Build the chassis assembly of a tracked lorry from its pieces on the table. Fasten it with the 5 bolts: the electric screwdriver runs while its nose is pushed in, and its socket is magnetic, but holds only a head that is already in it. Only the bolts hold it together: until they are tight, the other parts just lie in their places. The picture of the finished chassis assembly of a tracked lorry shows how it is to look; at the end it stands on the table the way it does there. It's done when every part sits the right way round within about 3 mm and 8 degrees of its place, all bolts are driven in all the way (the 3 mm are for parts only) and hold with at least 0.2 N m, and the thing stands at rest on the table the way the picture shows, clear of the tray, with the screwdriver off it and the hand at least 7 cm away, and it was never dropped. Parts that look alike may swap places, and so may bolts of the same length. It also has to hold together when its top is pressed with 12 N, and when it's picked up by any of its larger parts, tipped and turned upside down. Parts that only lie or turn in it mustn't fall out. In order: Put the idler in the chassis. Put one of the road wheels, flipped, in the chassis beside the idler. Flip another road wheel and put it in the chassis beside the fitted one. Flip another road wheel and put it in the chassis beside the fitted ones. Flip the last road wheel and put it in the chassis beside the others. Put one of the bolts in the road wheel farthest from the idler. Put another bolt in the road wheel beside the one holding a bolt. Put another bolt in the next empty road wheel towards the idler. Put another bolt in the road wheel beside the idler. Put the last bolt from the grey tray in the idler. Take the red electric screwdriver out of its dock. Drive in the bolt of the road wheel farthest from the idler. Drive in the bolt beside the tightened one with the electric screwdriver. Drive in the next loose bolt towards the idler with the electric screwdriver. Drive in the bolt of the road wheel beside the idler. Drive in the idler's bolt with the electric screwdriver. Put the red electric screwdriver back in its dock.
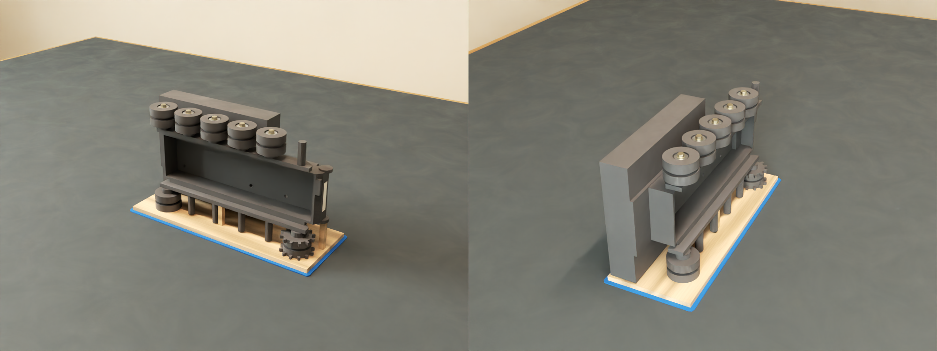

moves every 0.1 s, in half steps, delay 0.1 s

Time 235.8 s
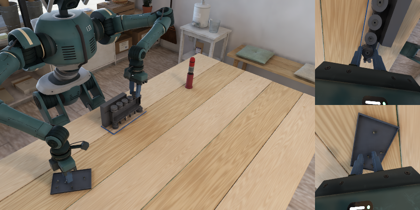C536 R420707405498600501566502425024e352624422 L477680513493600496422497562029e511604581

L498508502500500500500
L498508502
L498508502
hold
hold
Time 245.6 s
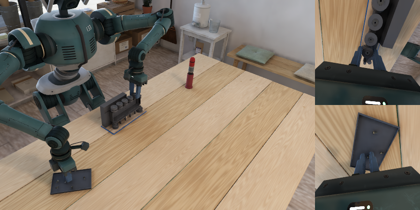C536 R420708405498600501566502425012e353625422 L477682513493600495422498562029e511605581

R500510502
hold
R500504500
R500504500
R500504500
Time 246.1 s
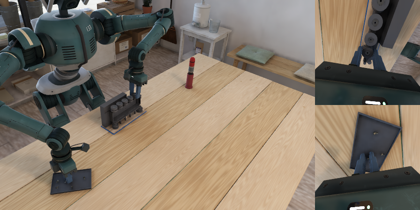C536 R420710406498600501566502425012e353625422 L477682513493600495422498562029e511605581

hold
R500502500
R502504500
R502504502
R500500500 L500500500500500500500
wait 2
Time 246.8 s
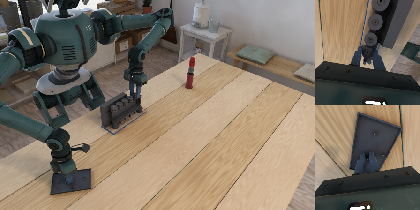C536 R420710406498600501566502425012e353625422 L477682513493600495422498562029e511605581

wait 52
L500500500500500500514
L500500500500500500507
R502502500
hold
R502502502500500500488
hold
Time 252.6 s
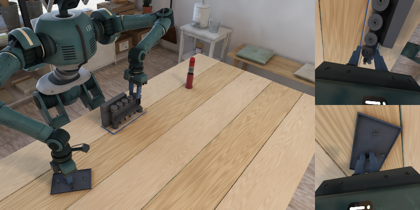C536 R420710405498600501566502425012e353626422 L477682513493600495422498562036e511605581

hold
R498502500
hold
R498488500 L500486500
R500468504 L498464500
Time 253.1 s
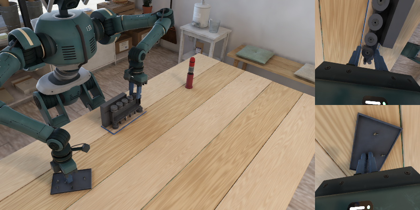C536 R420709406498600501566502425006e353625422 L477681513493600495422498562036e511605581

R507442514506496500500 L502436504500502500500
R514426527512492499500 L509412511500504500500
R529428546520486501500 L523402521500508500500
R542440568528480500500 L540408532500514498500
R555456583534476500500 L559424546502520498500e490484571
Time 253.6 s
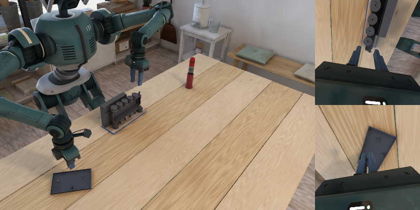C536 R424694413498599511571509431006e352621422 L480662516493600495424498565036e510599588

R560468591538474498500 L568444560502526498524
R560472594540474496500 L577462571502530496500
R558472595538476494500 L581474577502530496500
R558470595538476492500e556510505 L581480581502530496500
R558472593539478490500 L583486581502532496500e476526574
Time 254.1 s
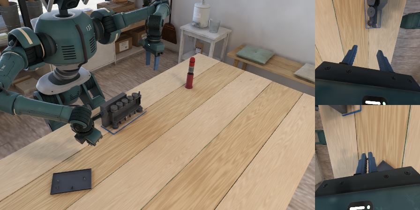C536 R441685440495589546587527458006e369623422 L501649536495600497445500583060e506603613

R555470587539478488500 L583488579502532496500
R549470587539480486500 L583486577502532496500
R550470591537480486500 L581488577504530498500
R556466595537482484500 L579486577504530496500
R560464596539482484500 L579484577504532496500
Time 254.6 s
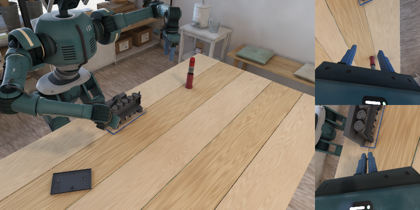C536 R456677464493569572596525485006e384629426 L522645556497600499471500596060e500609627

R560464594539484482500 L581484575502532496500
R558466591539486480500 L583484573502532496500
R556468589539488480500 L585484573504530496500
R555468587539488480500e557536541 L585492577504530498500e496496504
R557470585539490480500 L585502579504532498500
